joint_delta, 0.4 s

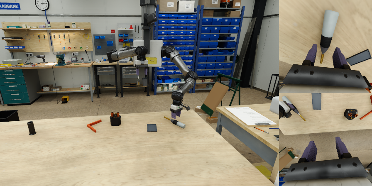R joints 86 8 -77 77 84 -102 -137, 562 30 433, 0 0 -100, 42 -91 0, 56. L joints 42 38 -59 72 57 -77 -102, 552 319 80, 1 0 -100, 76 -65 1, 48. Torso joints 463. Base. Camera 1810 263 689, -93 -19 -32, -19 98 -1

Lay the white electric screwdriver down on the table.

L518526511560516451522500 B500500500
